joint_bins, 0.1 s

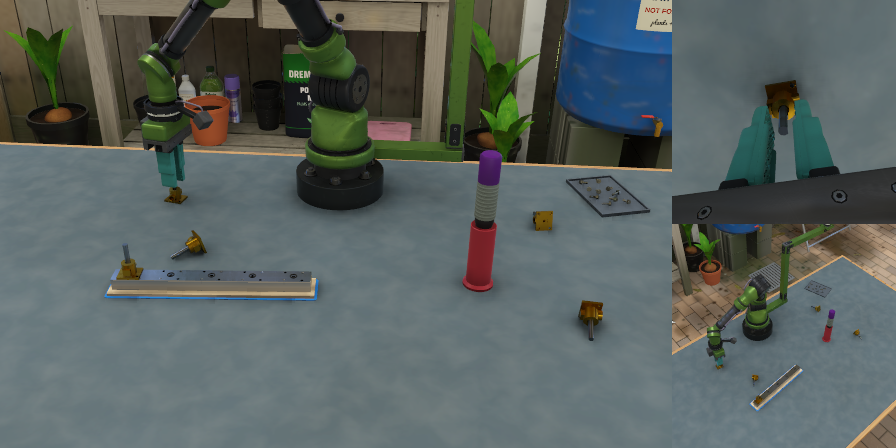R joints 24 30 -61 128 26 50 -24, 71 -310 48, 0 0 -100, 98 -20 0, 20. Camera 1293 145 668, -86 -10 -50, -11 99 -1

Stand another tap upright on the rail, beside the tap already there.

128 128 128 128 128 128 128 0
